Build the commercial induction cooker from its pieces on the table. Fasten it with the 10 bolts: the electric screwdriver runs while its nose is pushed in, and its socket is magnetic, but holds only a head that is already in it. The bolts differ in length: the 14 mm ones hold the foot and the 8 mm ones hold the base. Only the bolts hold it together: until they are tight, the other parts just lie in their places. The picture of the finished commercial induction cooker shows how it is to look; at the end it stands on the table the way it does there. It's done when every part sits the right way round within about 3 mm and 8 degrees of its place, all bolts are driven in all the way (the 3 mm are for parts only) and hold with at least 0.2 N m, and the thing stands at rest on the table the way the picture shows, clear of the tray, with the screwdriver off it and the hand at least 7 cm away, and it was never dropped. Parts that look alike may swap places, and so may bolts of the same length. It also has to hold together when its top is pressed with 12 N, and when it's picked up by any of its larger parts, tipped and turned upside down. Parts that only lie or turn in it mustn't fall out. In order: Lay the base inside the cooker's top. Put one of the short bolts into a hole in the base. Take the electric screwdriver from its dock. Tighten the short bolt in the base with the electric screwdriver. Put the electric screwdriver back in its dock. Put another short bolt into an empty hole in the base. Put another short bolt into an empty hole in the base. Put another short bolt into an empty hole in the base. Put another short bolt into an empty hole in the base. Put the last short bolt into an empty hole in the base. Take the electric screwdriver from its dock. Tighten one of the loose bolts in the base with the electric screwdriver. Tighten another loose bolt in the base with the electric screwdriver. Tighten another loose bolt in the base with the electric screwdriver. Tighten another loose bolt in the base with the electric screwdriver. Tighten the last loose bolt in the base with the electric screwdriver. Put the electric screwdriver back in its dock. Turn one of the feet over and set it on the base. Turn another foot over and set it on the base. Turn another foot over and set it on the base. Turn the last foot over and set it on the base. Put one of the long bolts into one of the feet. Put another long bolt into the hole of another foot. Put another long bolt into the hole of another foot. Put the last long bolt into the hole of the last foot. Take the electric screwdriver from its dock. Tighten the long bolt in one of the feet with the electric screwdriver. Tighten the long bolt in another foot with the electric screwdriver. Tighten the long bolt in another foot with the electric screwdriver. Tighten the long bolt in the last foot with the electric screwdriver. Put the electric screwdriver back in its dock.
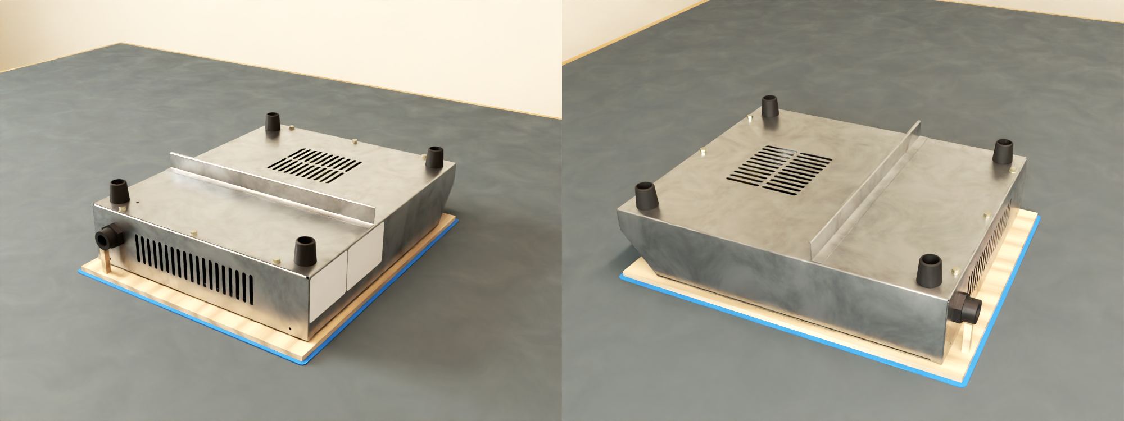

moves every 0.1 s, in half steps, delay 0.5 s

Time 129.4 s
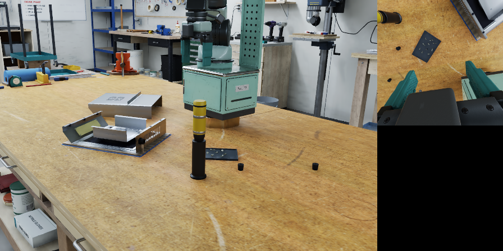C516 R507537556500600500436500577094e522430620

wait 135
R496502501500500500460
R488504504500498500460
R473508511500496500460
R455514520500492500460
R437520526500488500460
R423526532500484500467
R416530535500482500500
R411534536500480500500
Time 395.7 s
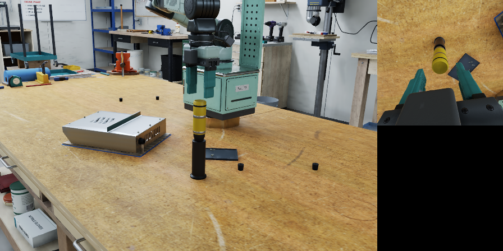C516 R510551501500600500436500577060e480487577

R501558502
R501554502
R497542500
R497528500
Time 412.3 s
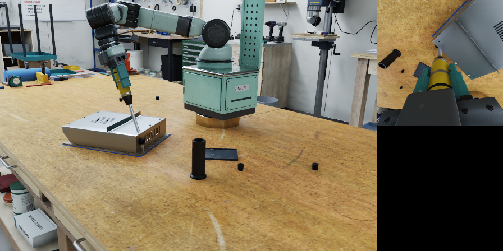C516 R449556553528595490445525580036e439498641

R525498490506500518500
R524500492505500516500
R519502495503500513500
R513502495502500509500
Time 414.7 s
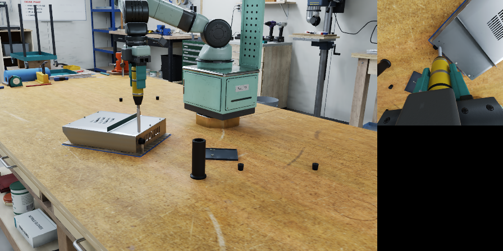C516 R460555549500600500442500581036e445484628

hold
hold
R502508499
hold
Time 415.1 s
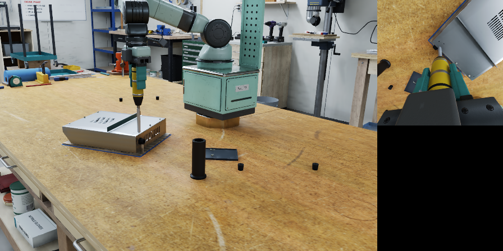C516 R460556549500600501442499581036e445484628

hold
hold
R500506500
hold
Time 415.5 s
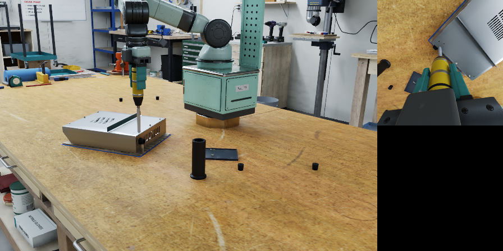C516 R460556549500600501442499581036e445484628

hold
hold
R500506500
hold
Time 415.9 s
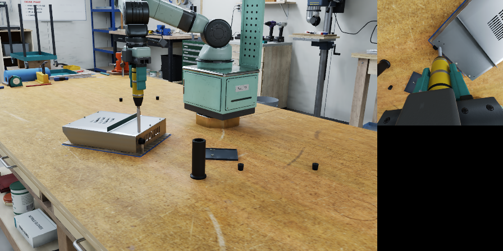C516 R460556549500600501442499581036e445484628

hold
R502506499
hold
R500508500
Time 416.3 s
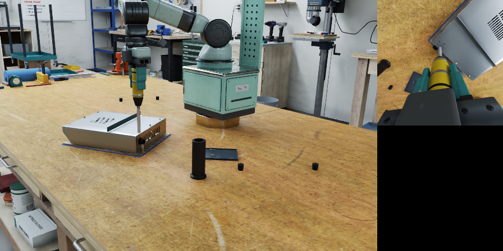C516 R460556549500600501442500581036e445484628

hold
hold
hold
hold
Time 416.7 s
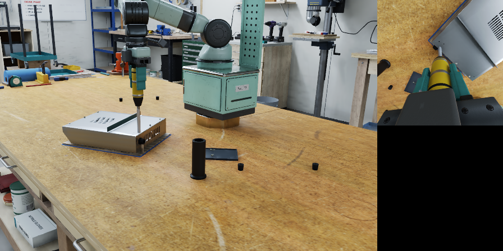C516 R460556549500600501442500581036e445484628

hold
R503506500
hold
hold
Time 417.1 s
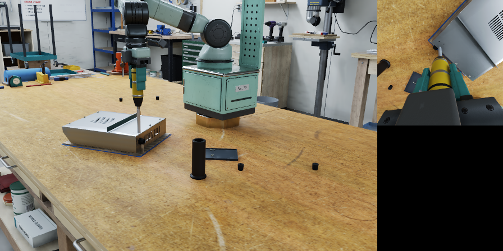C516 R460557549500600501442500581036e445484628

hold
hold
hold
hold
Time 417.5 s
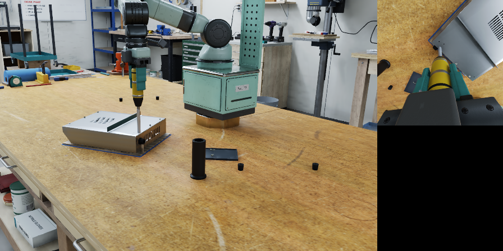C516 R460557549500600500442500581036e445484628

hold
hold
hold
hold
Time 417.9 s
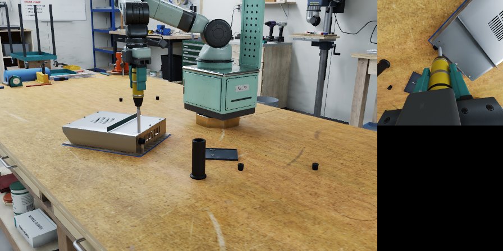C516 R461557549500600500442500581036e445484628

hold
hold
hold
hold
hold
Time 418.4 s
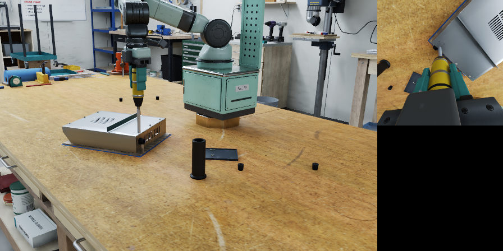C516 R460557549500600500442500581036e445484628

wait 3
R502504499
R502498499
R499490498
R499478498
R488462507501500502500
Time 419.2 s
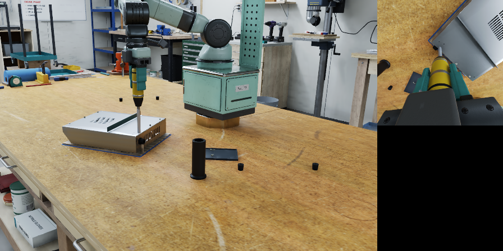C516 R460557549500600500442500581036e445484628

R463448527505500509500
R439454548509500518500e509466534
R427466559513500523500
R426484561515500526500
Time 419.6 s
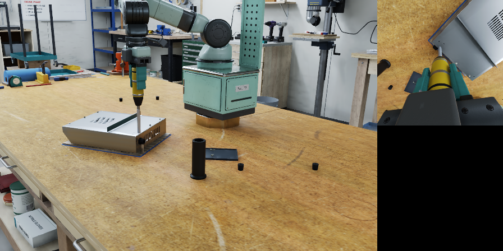C516 R460556549500600501442500581036e445484628

R420496563515500526500
R420504563515500526500
R418510561515500526500e503492523
R423514557515500526500
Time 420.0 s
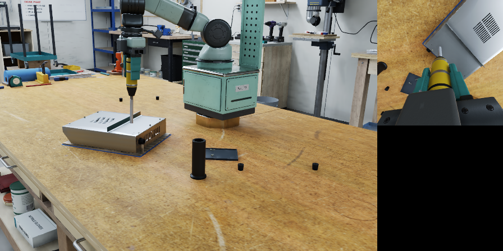C516 R452547556492600505442491581036e447477634

R431522554514500525500
R443528547512500521500
R457532536508500514500e492514509
R471534525505500509500
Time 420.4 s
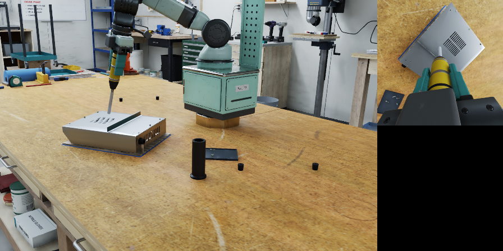C516 R437546567476596514445475580036e448473639

R486528511
R495518504
R500508500
R500502500501500502500
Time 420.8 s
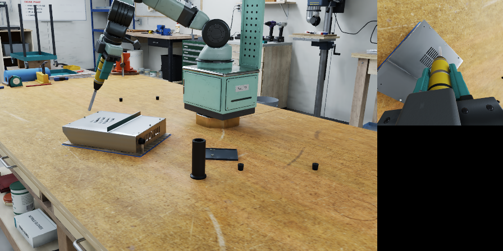C516 R423551579460589523451458576036e448472642

hold
hold
hold
hold
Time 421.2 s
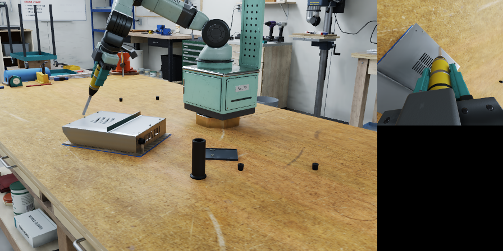C516 R419557582457587525452455575036e446475643

hold
hold
hold
hold
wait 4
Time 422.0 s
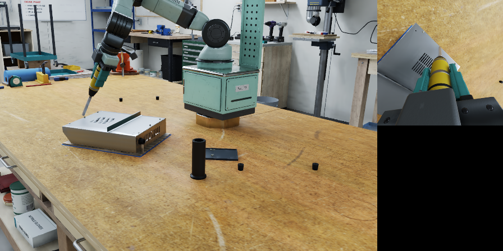C516 R419558582456586525453454575036e446476643

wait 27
R502496499
R502490499
R499484496503500498500
R490480487508502494500
R486484478514504492500
R484500477515506490500
R486512483512504493500
R491516489506502495500
R496510495
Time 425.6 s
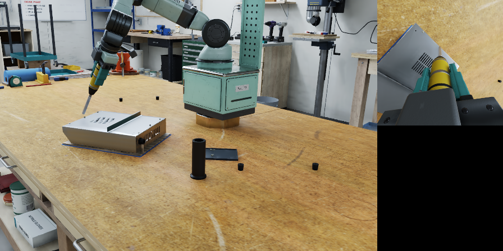C516 R418556581458587526452454575036e447475642

hold
R500500500
hold
hold
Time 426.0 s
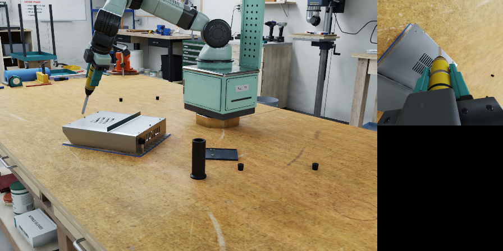C516 R415556578464586536452450572036e446479634

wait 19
R501498502
R504500505
R506502508
R507504509
R505504509
R502506509
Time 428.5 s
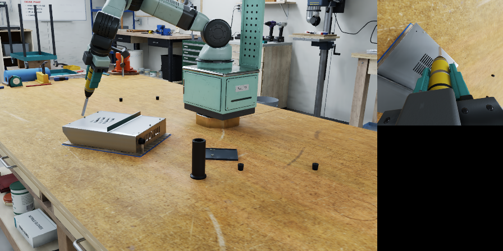C516 R415558577465586536451450572036e446480633

R501506507
hold
R498502501
hold
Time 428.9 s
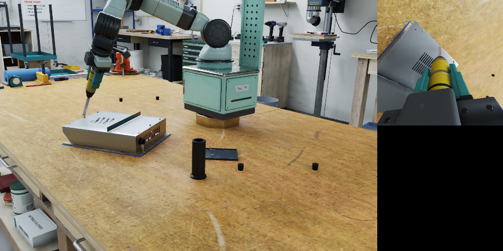C516 R416558579465586536451450572036e446480634

hold
R500500500
R500502500e496508501
hold
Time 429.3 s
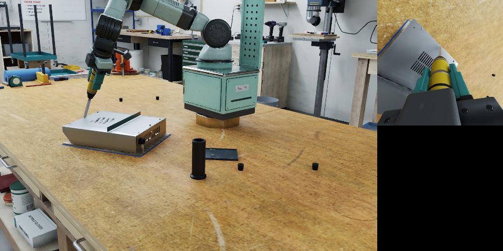C516 R416560580465586536451450572036e446480635

R500502500
hold
R498504501
R497504502
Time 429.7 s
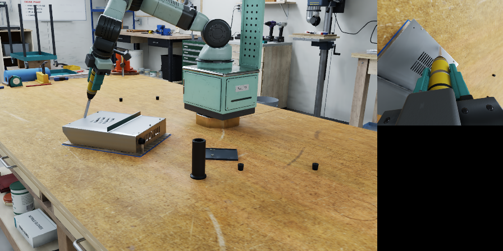C516 R416560580465586536451450572036e445481635

R498506504
R498506504
R498506504
hold
hold
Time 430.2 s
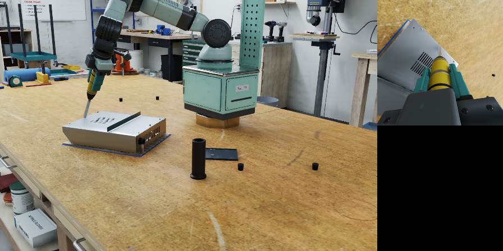C516 R416561580464586536451450572036e445481635

R497504502
hold
hold
hold
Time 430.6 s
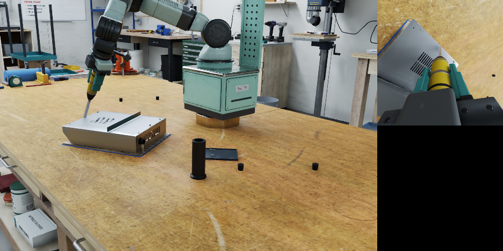C516 R416561580464586536451450572036e445481635

R497502502
R498500504
R498500504
R498500504
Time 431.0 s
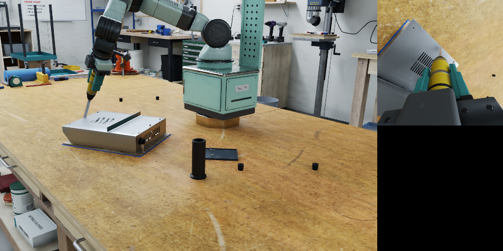C516 R416561580465586536451450572036e445481635

hold
hold
hold
hold
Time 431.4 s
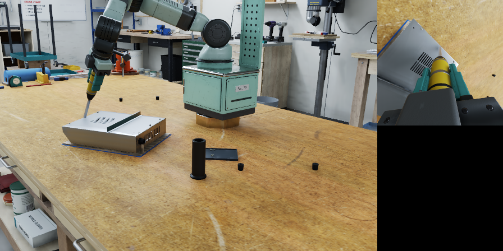C516 R416561580465586536451450572036e445481635

hold
hold
R497504502
R495504504
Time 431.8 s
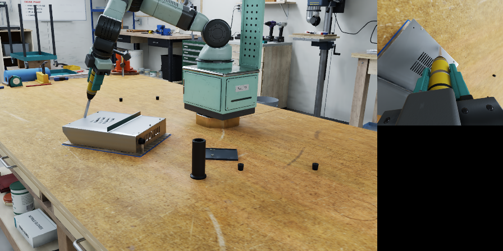C516 R416560580465587536451451572036e445481635

R497504505
R498504504
R500506503
hold
R498504501
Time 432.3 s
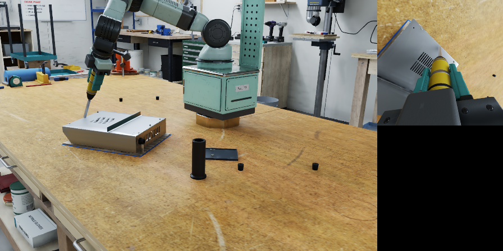C516 R416561580465587536451451572036e445481635

hold
hold
R498502504
R500500503
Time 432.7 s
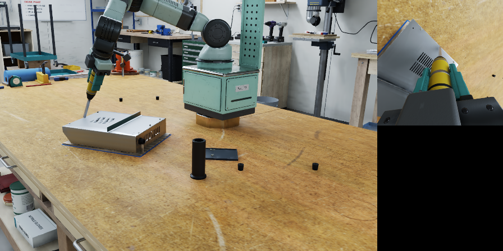C516 R416561581464586536451450572036e445481635

hold
R500500500
hold
hold
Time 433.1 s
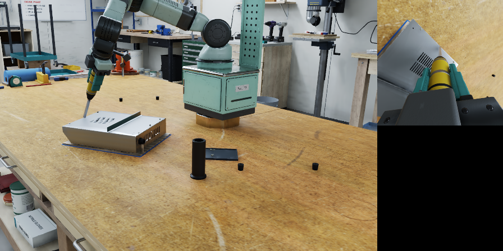C516 R416561580464586536451450572036e445481635

hold
hold
hold
hold
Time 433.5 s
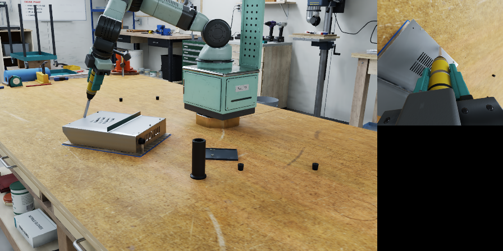C516 R416560580464586536451450572036e445481635

hold
hold
hold
hold
